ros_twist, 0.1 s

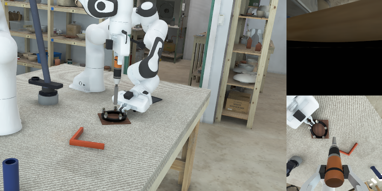R 437 -117 301, 0 0 -100, 63 -77 0, 32. L 404 35 36, -25 -88 -41, 96 -27 0, 0. Camera 952 -1217 528, -32 90 -29, 93 36 9

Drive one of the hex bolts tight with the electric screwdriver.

right_twist: {linear: {x: 0.011, y: 0.221, z: -0.017}, angular: {x: 0.02, y: -0.01, z: 0.52}}
right_gripper: {position: 0.001}
left_twist: {linear: {x: 0.000, y: -0.001, z: 0.000}, angular: {x: 0.00, y: 0.00, z: 0.00}}
left_gripper: {position: 0.000}
